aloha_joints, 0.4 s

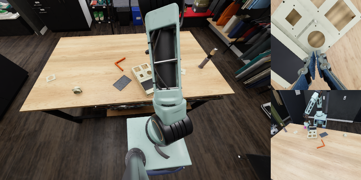R joints -16 37 -33 107 28 44 68, 496 -80 843, 0 0 -100, 98 -18 0, 5. Torso joints 309. Base. Camera -14 129 1428, 50 -5 -87, -9 -100 0
[-0.279, 0.643, -0.575, 1.876, 0.491, 0.767, 1.182, 0.04, 0.309, 0.000, 0.000, 0.000]

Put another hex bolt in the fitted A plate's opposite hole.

[-0.273, 0.655, -0.567, 1.878, 0.499, 0.753, 1.177, 0.00, 0.309, 0.000, 0.000, 0.000]
